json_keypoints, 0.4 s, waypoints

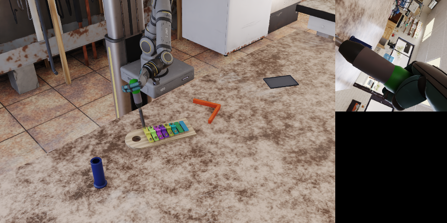R 362 -390 220, -45 -84 -29, 83 -52 20, 0, tips 12 37 101, 17 40 103, 4 36 101. Base. Camera 1393 -1051 967, -62 53 -58, 66 75 -3
{"arm": {"points": [416.2, -288.6, 254.8, 353.4, -384.7, 218.3, 370.1, -395.0, 222.2], "thumb": [12.2, 36.6, 101.0], "index": [17.5, 40.3, 102.9], "middle": [3.7, 35.9, 100.7]}, "base": [0.0, 0.0, 0.000]}

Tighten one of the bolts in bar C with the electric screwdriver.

{"arm": {"points": [417.0, -287.0, 249.9, 354.5, -382.9, 212.6, 371.2, -393.2, 216.6], "thumb": [17.1, 55.4, 92.4], "index": [15.6, 17.3, 87.9], "middle": [4.0, 34.8, 99.3]}, "base": [0.0, -0.1, 0.000]}
